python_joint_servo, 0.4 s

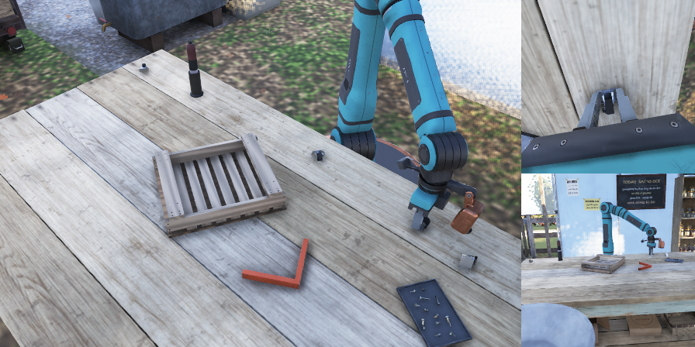R joints -54 -7 127 0 60 -41, 341 387 16, 0 0 -100, -100 -9 0, 30. Base. Camera 1161 638 889, -52 -52 -68, -70 72 -1
arm.servo_j([-0.944, -0.114, 2.208, -0.003, 1.040, -0.711])
arm.gripper.move(0.030)
base.move(0.000, 0.000, 0.000)

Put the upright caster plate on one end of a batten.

arm.servo_j([-0.944, -0.112, 2.209, -0.003, 1.039, -0.711])
arm.gripper.move(0.021)
